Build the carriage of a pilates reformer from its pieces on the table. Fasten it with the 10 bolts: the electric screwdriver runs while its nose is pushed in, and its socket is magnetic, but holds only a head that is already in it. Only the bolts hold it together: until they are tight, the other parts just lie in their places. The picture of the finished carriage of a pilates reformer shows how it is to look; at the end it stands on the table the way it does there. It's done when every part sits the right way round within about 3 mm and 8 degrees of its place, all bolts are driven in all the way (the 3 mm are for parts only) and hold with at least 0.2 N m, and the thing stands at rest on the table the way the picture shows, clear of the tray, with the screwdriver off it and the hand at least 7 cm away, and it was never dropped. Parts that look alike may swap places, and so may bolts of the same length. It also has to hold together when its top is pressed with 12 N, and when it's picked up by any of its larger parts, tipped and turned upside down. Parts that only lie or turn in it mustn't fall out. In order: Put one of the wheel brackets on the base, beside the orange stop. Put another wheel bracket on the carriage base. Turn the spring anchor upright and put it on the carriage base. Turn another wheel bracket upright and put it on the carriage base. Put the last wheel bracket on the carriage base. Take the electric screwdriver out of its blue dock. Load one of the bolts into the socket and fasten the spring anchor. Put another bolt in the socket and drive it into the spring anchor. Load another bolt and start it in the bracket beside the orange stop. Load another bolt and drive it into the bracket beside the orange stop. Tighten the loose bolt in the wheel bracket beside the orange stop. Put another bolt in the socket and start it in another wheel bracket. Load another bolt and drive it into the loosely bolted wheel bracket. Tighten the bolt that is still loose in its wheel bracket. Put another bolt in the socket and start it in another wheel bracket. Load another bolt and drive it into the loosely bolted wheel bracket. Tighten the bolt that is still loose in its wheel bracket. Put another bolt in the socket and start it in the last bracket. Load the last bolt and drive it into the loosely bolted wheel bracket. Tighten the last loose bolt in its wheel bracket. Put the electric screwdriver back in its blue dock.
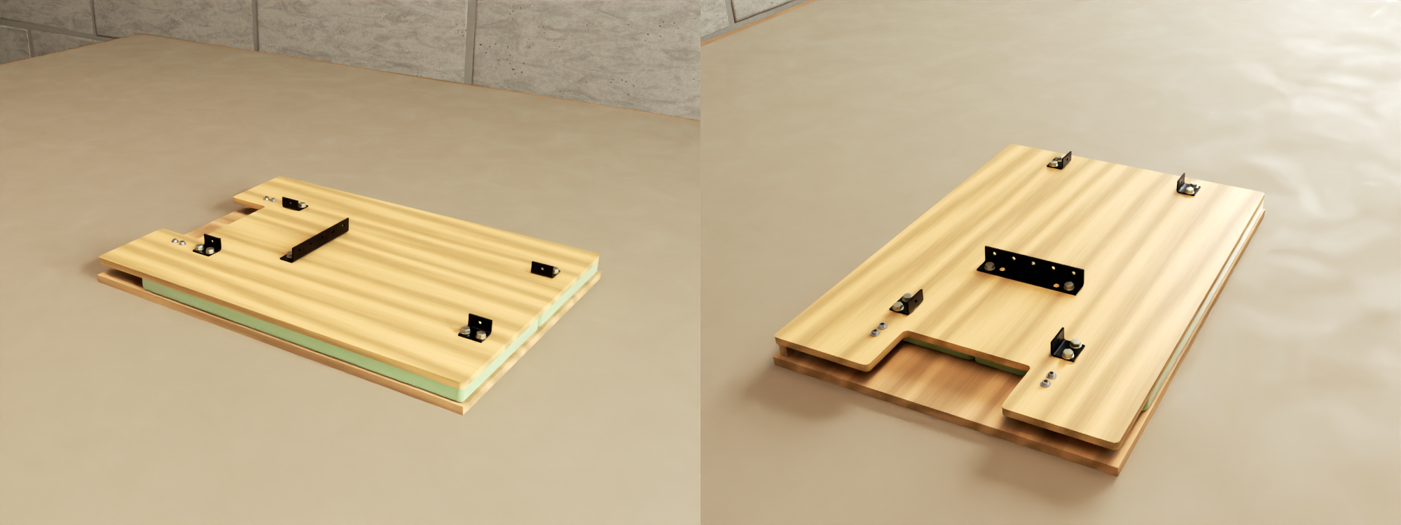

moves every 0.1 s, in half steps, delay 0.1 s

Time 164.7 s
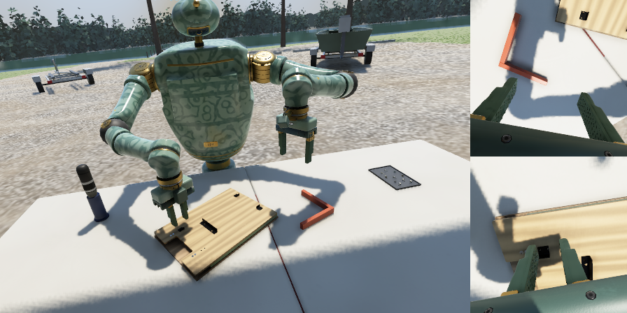C526 R450623400502600501563498578029e395565448 L540590425499600498432501574081e590548475

R488496589503464501500
R490498595501460502500
R490496595501458502500
R488498596503460501500
R487500599503460501504
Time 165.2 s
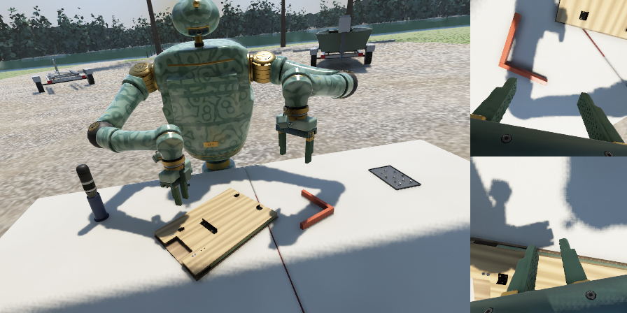C526 R448622424501600501532499595029e381568453 L540590425499600498432501574081e590548475

R487500599503460501500
R489500598501460502500
R491500597501460502500
R492500596503460501500
R491502585503464501500e490516515
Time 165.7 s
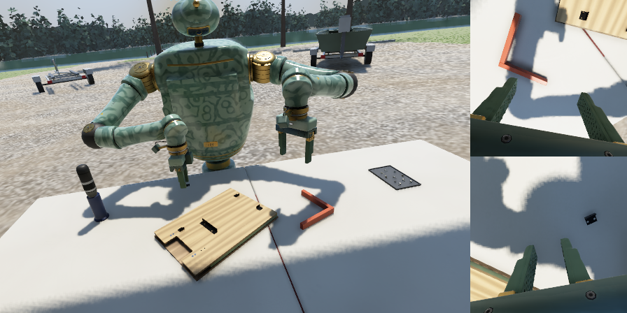C526 R445621450500600501495499600033e372570458 L540590425499600498432501574081e590548475

R491502573501470502503
R493502554501478502500
R495500531501486502496
R497500514
hold
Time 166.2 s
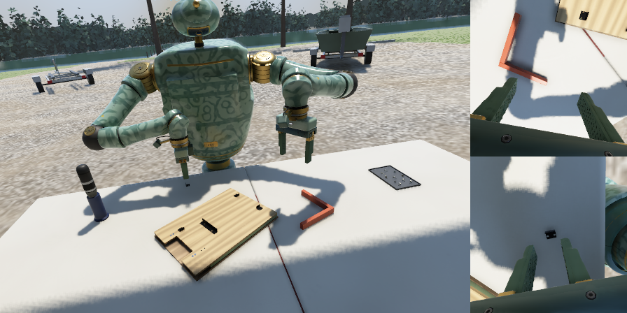C526 R444622465499600501473498596032e370573461 L540590425499600498432501574081e590548475

hold
hold
R501500502
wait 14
R500502500
R500508500
R498514501
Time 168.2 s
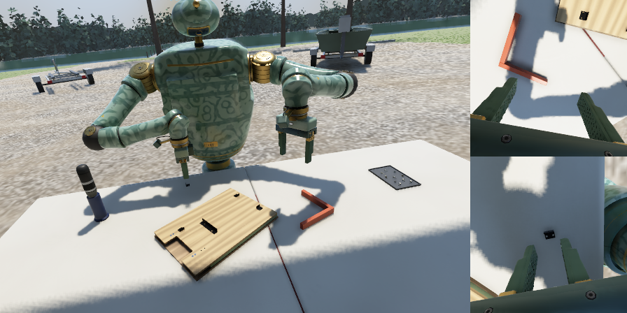C526 R444622465499600502474498596032e370573461 L540590425499600498432501574081e590548475

R499524503
R499530503
R499532503500502500500
R499528503
R499522503
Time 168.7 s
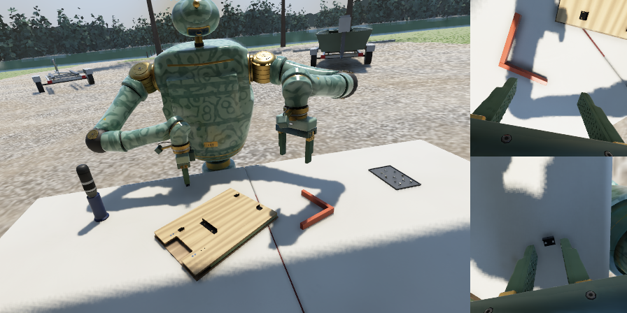C526 R444629466499600502474498597032e370577465 L540590425499600498432501574081e590548475

R498514501
R500508500499500498500
hold
hold
hold
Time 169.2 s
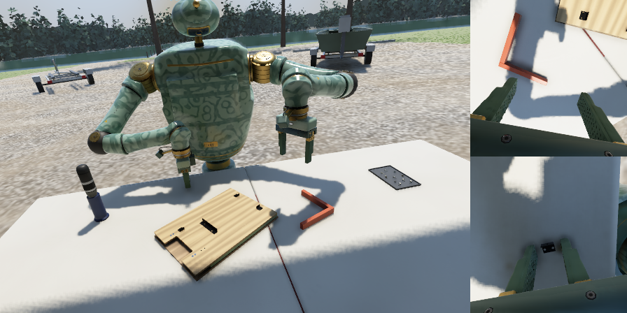C526 R444633466499600502474498597032e370580467 L540590425499600498432501574081e590548475

R499500503500500500468
hold
R500500500
hold
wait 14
R500496500
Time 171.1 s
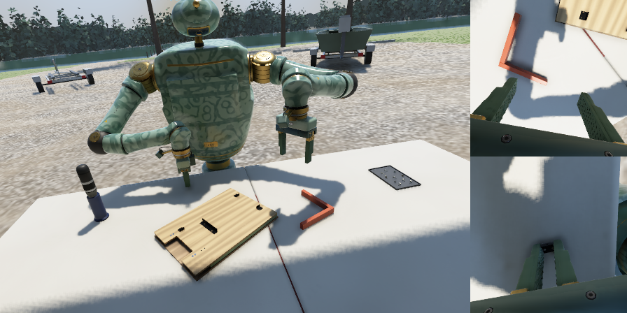C526 R444633466499600502474498597015e370580467 L540590425499600498432501574081e590548475

R500490500
R501482502
R501474502e502490492
R500474500
R498480501
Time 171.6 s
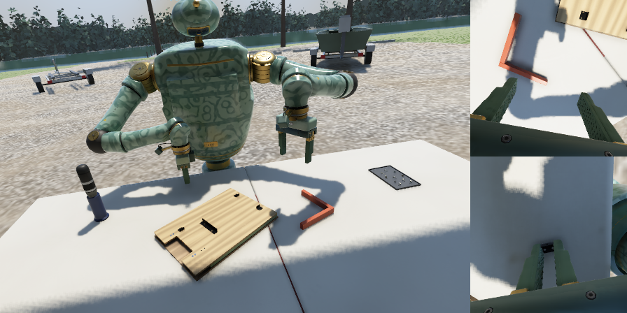C526 R444628466500600502474498597015e370578465 L540590425499600498432501574081e590548475

R498488501
hold
hold
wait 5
B502505506
B506517520
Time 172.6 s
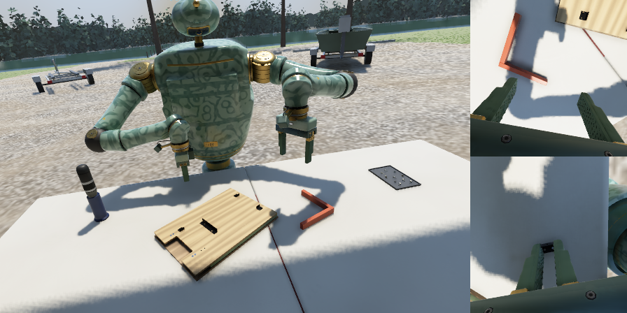C526 R444626466499600502475498597015e370576464 L540590425499600498432501574081e590548475

B510531536
B513540546
B514542548
L498498501 B512535540
B507520523
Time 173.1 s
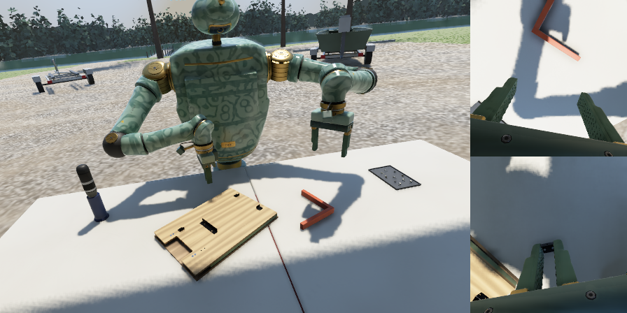C526 R470626458499600502462498592015e397576447 L571591431499600498423501564081e614548487

hold
hold
hold
hold
hold
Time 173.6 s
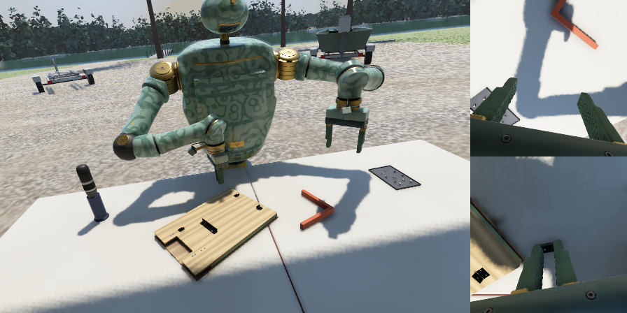C526 R478626457499600502458498591015e405576443 L579590433500600498421501561081e621548491

hold
hold
hold
hold
hold
